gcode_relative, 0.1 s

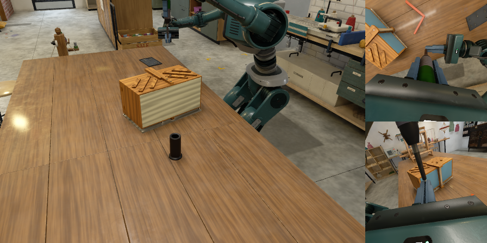R 431 -71 998, 9 99 -14, 100 -9 -1, 2. L 433 -62 1128, 0 0 -100, -34 -94 0, 31. Base. Camera 505 1301 1373, -9 -84 -53, -99 11 0

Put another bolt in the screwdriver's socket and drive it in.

T1 G91 G1 X0.0 Y0.0 Z0.0 A0.0 B0.0 C0.0 S0.0
T2 G91 G1 X0.1 Y0.2 Z-1.5 A0.0 B0.0 C0.0 S1.5
